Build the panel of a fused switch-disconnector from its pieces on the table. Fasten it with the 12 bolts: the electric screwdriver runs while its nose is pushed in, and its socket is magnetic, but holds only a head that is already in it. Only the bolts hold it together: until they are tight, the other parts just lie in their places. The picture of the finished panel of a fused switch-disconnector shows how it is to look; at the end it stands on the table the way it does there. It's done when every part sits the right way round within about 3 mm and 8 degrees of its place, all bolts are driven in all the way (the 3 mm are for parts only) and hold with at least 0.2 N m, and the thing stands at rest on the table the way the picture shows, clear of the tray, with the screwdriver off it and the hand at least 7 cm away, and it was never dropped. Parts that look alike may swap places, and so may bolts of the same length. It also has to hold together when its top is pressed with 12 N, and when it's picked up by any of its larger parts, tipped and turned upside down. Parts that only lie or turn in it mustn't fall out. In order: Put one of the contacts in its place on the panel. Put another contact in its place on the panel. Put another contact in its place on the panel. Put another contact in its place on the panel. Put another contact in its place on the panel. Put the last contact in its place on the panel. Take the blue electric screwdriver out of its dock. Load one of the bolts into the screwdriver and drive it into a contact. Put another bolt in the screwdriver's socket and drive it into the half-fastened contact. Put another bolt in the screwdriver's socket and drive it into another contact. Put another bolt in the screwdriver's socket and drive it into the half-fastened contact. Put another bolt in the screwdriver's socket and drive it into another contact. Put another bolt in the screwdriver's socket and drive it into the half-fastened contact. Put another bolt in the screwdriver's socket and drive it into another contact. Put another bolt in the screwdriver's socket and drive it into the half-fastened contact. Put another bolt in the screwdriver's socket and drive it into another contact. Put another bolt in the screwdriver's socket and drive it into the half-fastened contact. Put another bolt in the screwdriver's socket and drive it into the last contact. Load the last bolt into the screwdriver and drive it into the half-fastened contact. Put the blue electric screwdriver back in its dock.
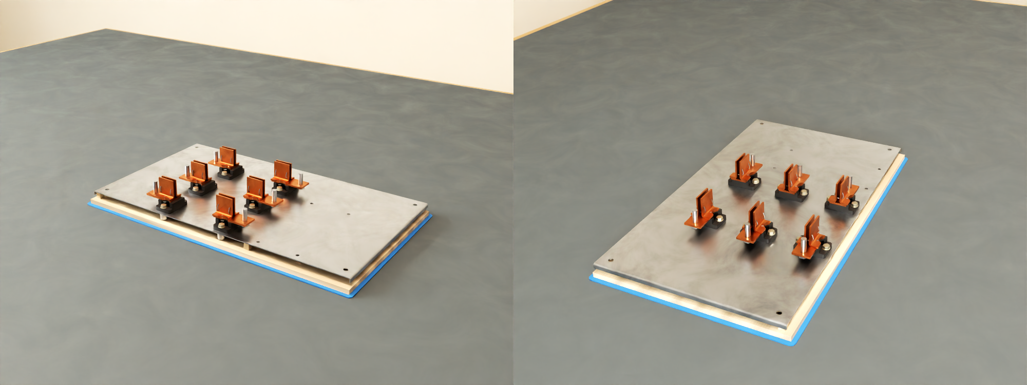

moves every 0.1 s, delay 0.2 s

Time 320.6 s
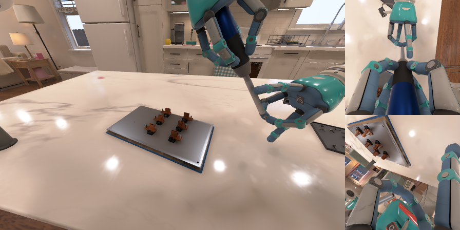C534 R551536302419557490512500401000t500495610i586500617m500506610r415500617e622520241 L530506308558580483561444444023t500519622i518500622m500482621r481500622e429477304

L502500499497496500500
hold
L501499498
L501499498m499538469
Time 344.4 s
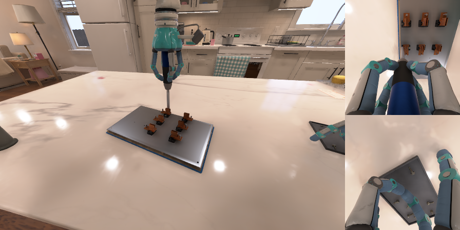C534 R622558304499600500530500595000t500495610i576500622m500506610r424500622e641494235 L496525344501600499532499405023t500519622i518500622m500482621r481500622e436469305

R487482499499507504500 Li461499467m498538469
R485481499499507504500 Li461499467m498538469
R483481499499506505500 Li461499468m498538470r540499461
R482482500499502506500 Li461499467m498538469
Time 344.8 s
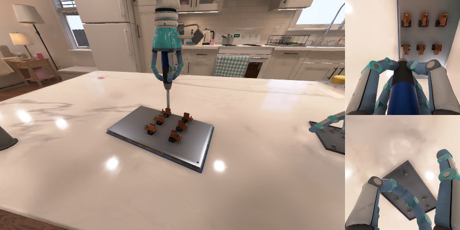C534 R616550303493600499541504591000t500495610i576500622m500506610r424500622e641493235 L496525344501600499532499405023t500519622i518500622m500482621r481500621e436469305

R482484499500497507500 L500503499i461499468m498538469r540499461
R482487499501491508500 Li461499468m498538469r540499461
R482490498503484508500 Li461499467m498538469
R483492499504479508500 Li461499468m498538469r540499461
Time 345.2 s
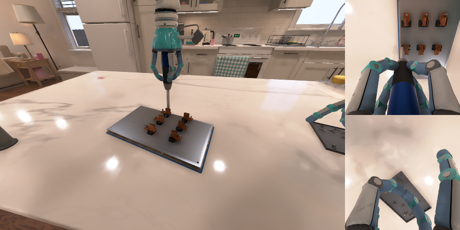C534 R609545303484599499536507593000t500495610i576500622m500506610r424500622e641492236 L496525344501600499532499405023t500519622i518500622m500482621r481500621e436470305

R485494499506474508500 Li461499468m498538469r540499461
R486496500507470508500 L500503499i461499468m498538469r540499461
R487497499508469508500 Li461499468m498538469r540499461
R488497499509468508500 Li461499468m498538469r540499461
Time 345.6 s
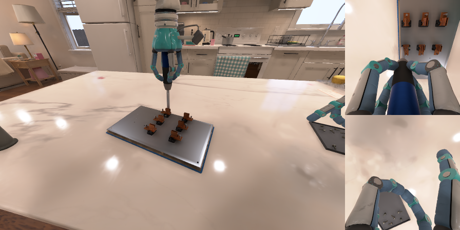C534 R602543303473596499499501600000t500495610i576500622m500506610r424500622e640493236 L496526344501600499532499405023t500519622i518500622m500482621r481500621e436470305

R488498498511467508500 Li461499468m498538469r540499461
R487498499512466509500 Li461499468m498538469r540499461
R486498499513465509500 Li461499468m498538469r540499461
R486498499515466509500 Li461499468m498538469r540499461
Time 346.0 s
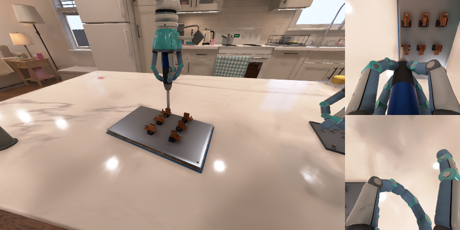C534 R596543303462593497453483587000t500495610i576500622m500506610r424500622e639496236 L496526344500600499532499405023t500519622i518500622m500482621r481500621e436470305

R487498499516467509500 Li461499468m498538469r540499461
R487498499516467509500 Li461499468m498538469r540499461
R487498500517467509500 Li461499468m498538469r540499461
R486498500518468509500 Li461499468m498538469r540499461
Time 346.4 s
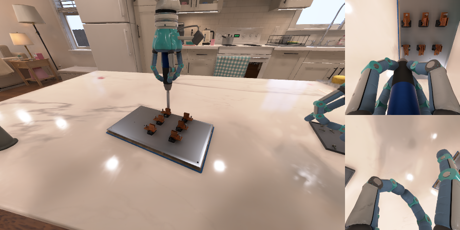C534 R589542303451587496420456542000t500495610i576500622m500506610r424500622e638500237 L496526344501600499533499405023t500519622i518500622m500482621r481500621e436470305

R487498499519468510500 Li461499468m498538469r540499461
R487498498520469510500 Li461499468m498538469r540499461
R488498499520471509500 Li461499468m498538469r540499461
R487498500520472509500 Li461499468m498538469r540499461
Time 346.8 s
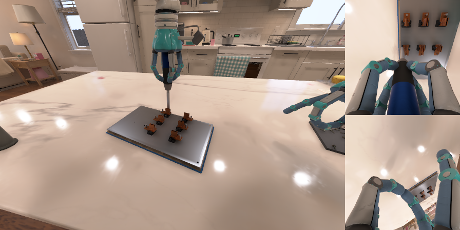C534 R584542303442581495419442495000t500495610i576500622m500506610r424500622e636504237 L496526344501600499532499405023t500519622i518500622m500482621r481500621e436470305

R487498500521473510500 Li461499468m498538469r540499461
R487498499523473510500 Li461499468m498538469r540499461
R487498499524473510500 Li461499468m498538469r540499461
R486498499525473510500 Li461499468m498538469r540499461
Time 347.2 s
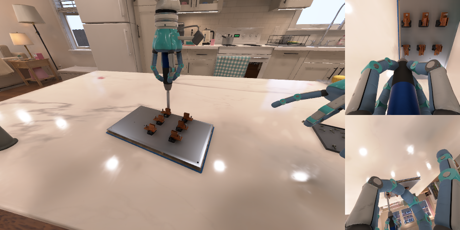C534 R577541303432573494444443440000t500495610i576500622m500506610r424500622e633509237 L496526344500600499532499405023t500519622i518500622m500482621r481500621e436470305

R485498499525474510500 Li461499468m498538469r540499461
R485498499525476510500 Li461499468m498538469r540499461
R484497499524478510500 Li461499468m498538469r540499461
R483497499522480509500 Li461499468m498538469r540499461
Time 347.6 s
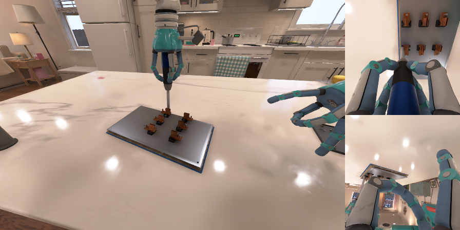C534 R571541303425566492475462411000t500495610i576500622m500506610r424500622e629515237 L496526344501600499532499405023t500519622i518500622m500482621r481500621e436470305

R482496499519483507500 Li461499468m498538469r540499461
R480495499516486506500 Li461499468m498538469r540499461
R480494499513490505500 Li461499468m498538469r540499461
R480494499510492504500 Li461499468m498538469r540499461
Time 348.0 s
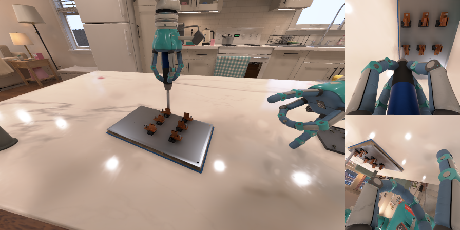C534 R562539303420559490505491401000t500495610i576500622m500506610r424500622e625519238 L496526344501600499532499405023t500519622i518500622m500482621r481500621e436470305

R482494498506495503500 Li461499468m498538469r540499461
R485494499503497502500 Li461499468m498538469r540499461
R487495499502499501500 Li461499468m498538469r540499461
R490495499 Li461499468m498538469r540499461
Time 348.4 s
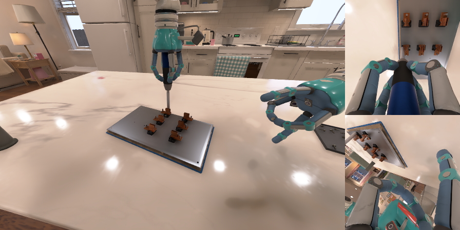C534 R555538302419557490512499401000t500495610i576500622m500506610r424500622e622522240 L496526344501600499532499405023t500519622i518500622m500482621r481500621e436470305

R493496499 Li461499468m498538469r540499461
R495497500 Li461499468m498538469r540499461
R497498500 Li461499468m498538469r540499461
Li461499468m498538469r540499461
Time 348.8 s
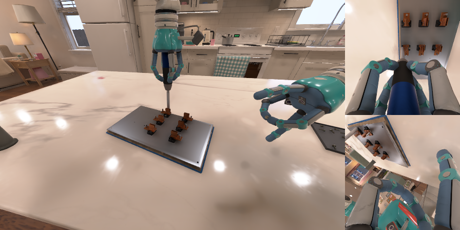C534 R552537302419557490512500401000t500495610i576500622m500506610r424500622e621522241 L496526344501600499532499405023t500519622i518500622m500482621r481500621e436470305

R499498499 Li461499468m498538469r540499461
Li461499468m498538469r540499461
Li461499468m498538469r540499461
Li461499468m498538469r540499461
Lt500473483i461499468m498538469r540499461
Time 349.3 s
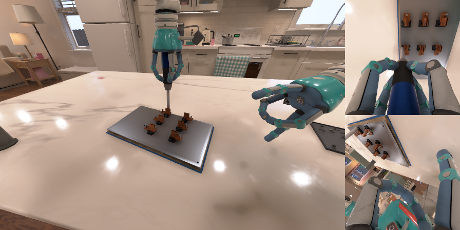C534 R552536302418557490512500401000t500495610i576500622m500506610r424500622e621522241 L496526344501600499532499405023t500519622i518500622m500482621r481500621e436470305

Li461499468m498538469r540499461
Li461499468m498538469r540499461
Li461499468m498538469r540499461
Li461499468m498538469r540499461
Li461499468m498538469r540499461
Li461499468m498538469r540499461
Li461499468m498538469r540499461
Li461499468m498538469r540499461
Li461499468m498538469r540499461
Li461499468m498538469r540499461
Li461499468m498538469r540499461
Li461499468m498538469r540499461
Li461499468m498538469r540499461
Li461499468m498538469r540499461
Li461499468m498538469r540499461
Li461499468m498538469r540499461
Li461499468m498538469r540499461
Li461499468m498538469r540499461
Li461499468m498538469r540499461
Li461499467m498538469r540499461
Li461499467m498538469r540499461
Li461499468m498538469r540499461
Li461499468m498538469r540499461
Li461499468m498538469r540499461
Li461499467m498538469r540499461
Li461499467m498538469r540499461
Li461499467m498538469r540499461
Li461499468m498538469r540499461
Li461499468m498538469r540499461
Li461499467m498538469r540499461
Li461499467m498538469r540499461
Li461499467m498538469r540499461
Li461499468m498538469r540499461
Li461499468m498538469r540499461
Li461499467m498538469r540499461
Li461499467m498538469r540499461
Li461499467m498538469r540499461
L499504499t500484492i475499485m499524486r527499482
L499506499501500500500t500498499i497500499m500503499r503500499
L499507498t500501500i501500500m500499500r499500500
Lt500502500i502500500m500498500r498500500
R500499500500499500500 Lt500491496i486500494m500514494r514500494
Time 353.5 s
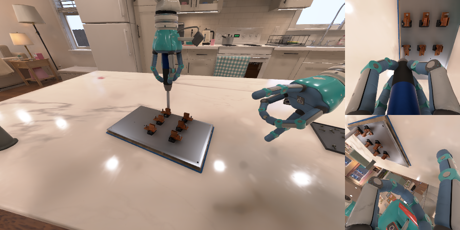C534 R551536302418557490512500401000t500495610i576500622m500506610r424500622e621522241 L496526344501600500532500405027t500521622i520500622m500480622r479500622e436470305

Lt500478488i470500481m500530481r530500482
Lt500469479i460500466m500540466r541500467
R500498500 Li461500467m500539467
Lr539500468
Lm500539468
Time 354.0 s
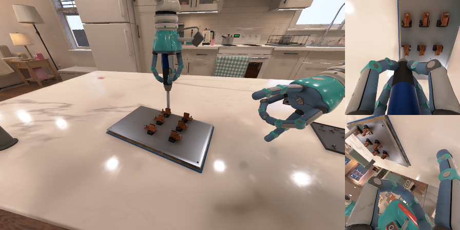C534 R552536302419557490513500401000t500495610i576500622m500506610r424500622e621522241 L496526344501600500532500405023t500519622i518500621m500482621r481500621e435470305

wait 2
L499503500
L499500499
L500494499t500471480
L500487498500499500500
L503479495499497498500m500539467
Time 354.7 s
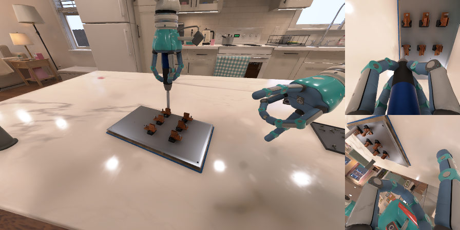C534 R552537302419557489513500401000t500495610i576500622m500506610r424500622e621522241 L496525344501600500532500405023t500519622i518500621m500482622r481500621e435469305

L509468490498495494500
L515468485496493490500
L520472480494489486500
L525475475492486483500
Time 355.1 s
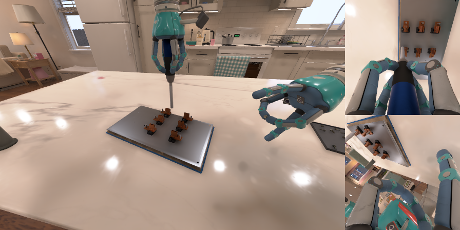C534 R552536302419557490513500401000t500495610i576500622m500506610r424500622e621522241 L500515340509600497538494408023t500519622i518500621m500482621r481500621e434465305

L528476470490484481500
L529477468489485481500
L527481470489486482500
L526484471489488484500
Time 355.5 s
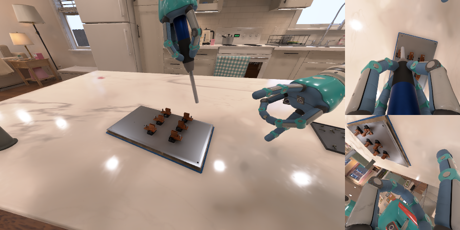C534 R552536302419557489513500401000t500495610i576500622m500506610r424500622e621522241 L513506328536593489553470421023t500519622i518500621m500482621r481500621e429468305

L523488472490490487500
L519492473492493490500
L514497476495495494500
L510501480498498497500
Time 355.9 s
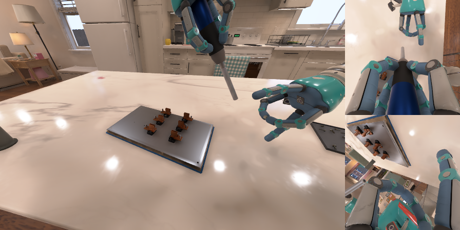C534 R552536302419557489513500401000t500495610i576500622m500506610r424500622e621522241 L523501316556581483556448435023t500519622i518500621m500482621r481500621e426473304

L507502484
L503502489500500499500
L501500494
L500499497
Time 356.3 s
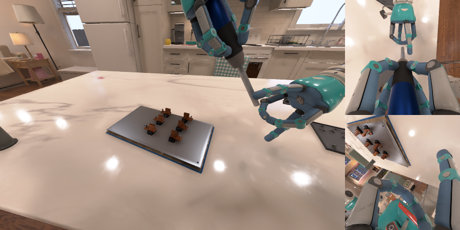C534 R552537302419557489513500401000t500495610i576500622m500506610r424500622e621522241 L527502309558579483555445437023t500519622i518500621m500482621r481500621e426475304

L500498497
hold
hold
hold
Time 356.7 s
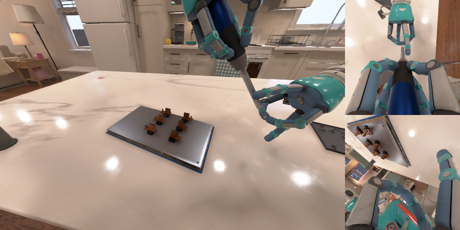C534 R552536302419557490513500401000t500495610i576500622m500506610r424500622e621522241 L527503308559579483555445437023t500519622i518500621m500482621r481500621e426475304

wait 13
Li462499468
Li462499468
Li462499468
Li462499468
Li462499468
Li462499468
Li462499468r539499469
Li462499468r539499469
Li462499468
Li462499468m500539466r539499468
Li462499468r539499468
Li462499468r539499468
Li462499468r539499468
Li462499468r539499468
Li462499468r539499468
Li462499468r539499468
Li462499468r539499468
Li462499468r539499468
L500498499i462499468r539499468
L503501499503503500500i462499468r539499468
L506504498506508499500i462499468r539499468
L507504498507510498500i462499468r539499468
L506504498507510497500i462499468r539499468
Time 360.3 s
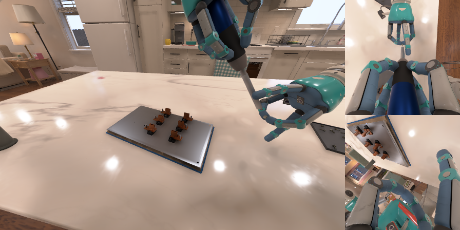C534 R552537302419557490513500401000t500495610i576500622m500506610r424500622e621522241 L528504308558580483552448432023t500519622i518500621m500482621r481500622e427476304

L505503498508510497500i462499468r539499468
L504502499508511498500i462499468r539499468
L503500499508511498500i462499468r539499468
L502499499508510498500i462499468r539499468
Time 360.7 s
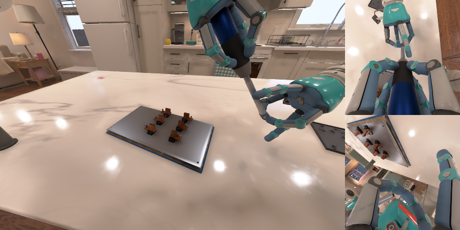C534 R552537302419557489513500401000t500495610i576500622m500506610r424500622e621522241 L530506308559579483540453421023t500519622i518500621m500482621r481500622e429478304

L501499499505506498500i462499468r539499468
L501499498i462499468r539499468
L501499498i462499468r539499468
Li462499468r539499468
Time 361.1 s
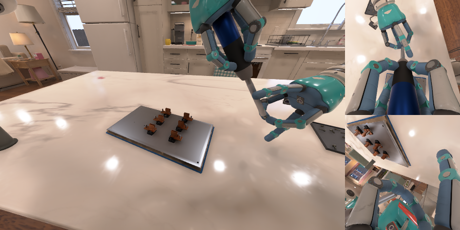C534 R552537302419557490513500401000t500495610i576500622m500506610r424500622e621522241 L531507308559579483529460413023t500519622i518500621m500482621r481500622e430478304

L500498499i462499468r539499468
L500498498i462499468r539499468
Li462499468r539499468
L500498498i462499468r539499468
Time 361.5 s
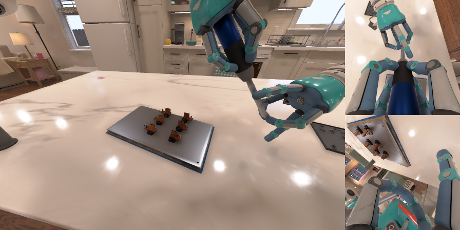C534 R552537302419557489513500401000t500495610i576500622m500506610r424500622e621522241 L531508308559579483529459413023t500519622i518500621m500482621r481500622e430479304

L500498498i462499468r539499468
Li462499468r539499468
L500497498i462499468r539499468
Li462499468r539499468
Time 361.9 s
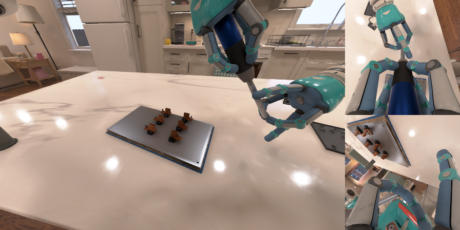C534 R552537302419557489513500401000t500495610i576500622m500506610r424500622e621522241 L531508307559579483529460413023t500519622i518500621m500482621r481500622e430479304

L500498499498498501500i462499468r539499468
L500499500496496501500i462499468r539499468
L500499500500501500500i462499468r539499468
L500498499506508498500i462499468r539499468
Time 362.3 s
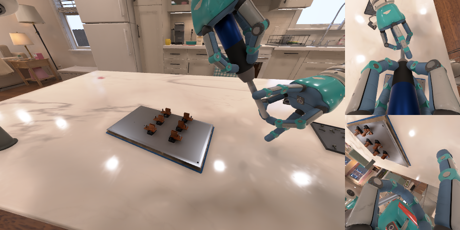C534 R552537302419557489513500401000t500495610i576500622m500506610r424500622e621522241 L531508307558579483532458415023t500519622i518500621m500482621r481500622e431479304

R500497499 L500498499503504499500i462499468r539499468
L500498499495493501500i462499468r539499468
L500499500490487503500i462499468r539499468
L500499500489485504500i462499469r539499468
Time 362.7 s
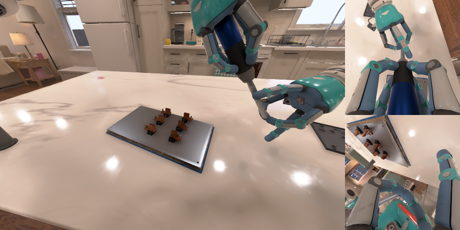C534 R552536302419557490513500401000t500495610i576500622m500506610r424500622e621522241 L532508307559579483531458415023t500519622i518500621m500482621r481500622e430479304

L500499499489485504500i462499469r539499468
L500498499490486503500i462499468r539499468
L500498499493490502500i462499468r539499468
Li462499468r539499468
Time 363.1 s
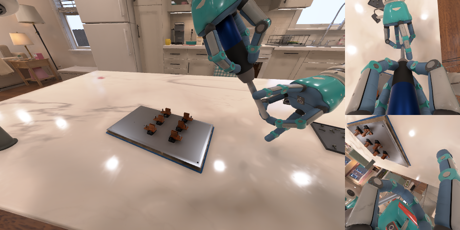C534 R552537302419557489513500401000t500495610i576500622m500506610r424500622e621522241 L532508308559579482550448431023t500519622i518500621m500482621r481500622e431478304

Li462499468r539499468
Li462499468r539499468
Li462498469r539499468
Li462498469r539498468
Li462498469r539498468
Li462498468r539498468
Li462498468r539498468
Li462498469r539498468
Li462498469r539498468
Li462498469r539498468
Li462498469r539498468
Li462498469r539498468
Li462498469r539498468
Li462498469r539498468
Li462498469r539498468
Rt500504497m500494495 Li462498469r539498468
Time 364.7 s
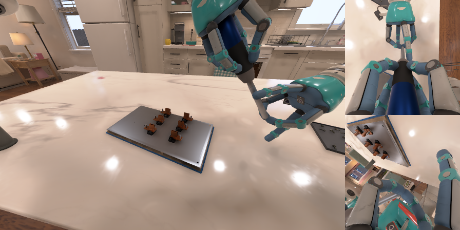C534 R552536302419557489513500401000t500495610i576500622m500506610r424500622e621522241 L532508308559579482553446434023t500519622i518500621m500482621r481500622e431478304

Rt500502499m500497498 Li462498469r539498468
Rt500499500m500501500 Li462498469r539498468
Rt500498500m500502500 Li462498469r539498468
Rt500496500m500503500 Li462498469r539498468
Rt500495500m500504500 Li462498469r539498468
Rt500493500i509500496m500506500r491500496 Li462498469r539498468
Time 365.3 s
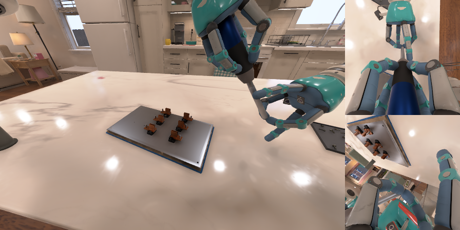C534 R552536302419557489513500401002t500493610i576500622m500508611r424500622e621522241 L532508308559579483553446434023t500519622i518500622m500482621r481500622e431478304

R500499499i512500493r488500493 Li462498469r539498468
Rt500497501i512500493r488500493 Li462498469r539498468
Li462498469r539498468
Ri511500491r489500491 Li462498469r539498468
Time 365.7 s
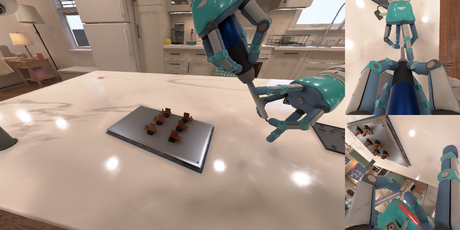C534 R552537302419557490513500401013t500486611i586500617m500513611r414500617e621522241 L532509307559579482553446434023t500519622i518500622m500482621r481500622e431478304

Ri508500493r492500493 Li462498469r539498468
Li462498469r539498468
R502496499 Li462498469r539498468
R506493499t500501500i504500496m500499501r496500496 L499497500i462498469r539498468
